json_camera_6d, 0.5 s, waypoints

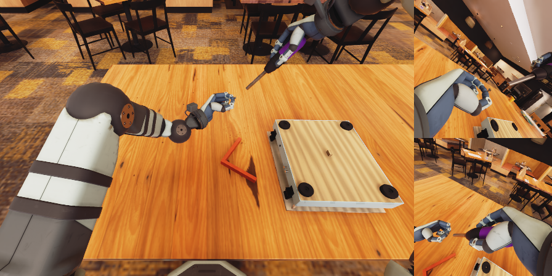R 178 -207 468, -48 62 62, 0 -71 70, 25, tips 12 16 104, 17 52 106, 3 54 106, -11 46 102. L 90 -118 572, 99 -9 -8, 2 77 -64, 0, tips 15 -34 90, 16 -44 92, 5 -36 58, -8 -35 51. Base. Head 0 50. Camera 555, 0 -64 -77
{"right": {"position": [0.178, -0.207, 0.468], "rotation": [-0.877, -0.336, -0.342, -0.002, -0.710, 0.704], "gripper": 0.025, "thumb": [0.012, 0.016, 0.104], "index": [0.017, 0.052, 0.106], "middle": [0.003, 0.054, 0.106], "ring": [-0.011, 0.046, 0.102]}, "left": {"position": [0.090, -0.118, 0.572], "rotation": [-0.119, -0.637, -0.762, 0.022, 0.766, -0.643], "gripper": 0.000, "thumb": [0.015, -0.034, 0.090], "index": [0.016, -0.044, 0.092], "middle": [0.005, -0.036, 0.058], "ring": [-0.008, -0.035, 0.051]}, "base": [0.000, 0.000, 0.000], "head": [-0.001, 0.872]}

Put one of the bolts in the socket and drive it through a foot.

{"right": {"position": [0.156, -0.187, 0.487], "rotation": [-0.873, -0.383, -0.302, 0.055, -0.692, 0.719], "gripper": 0.010, "thumb": [0.013, 0.038, 0.099], "index": [0.017, 0.041, 0.102], "middle": [0.004, 0.044, 0.101], "ring": [-0.011, 0.046, 0.102]}, "left": {"position": [0.089, -0.117, 0.571], "rotation": [-0.118, -0.640, -0.759, 0.065, 0.758, -0.649], "gripper": 0.000, "thumb": [0.015, -0.035, 0.089], "index": [0.016, -0.042, 0.091], "middle": [0.005, -0.036, 0.058], "ring": [-0.008, -0.035, 0.051]}, "base": [0.000, 0.000, 0.000], "head": [-0.001, 0.872]}
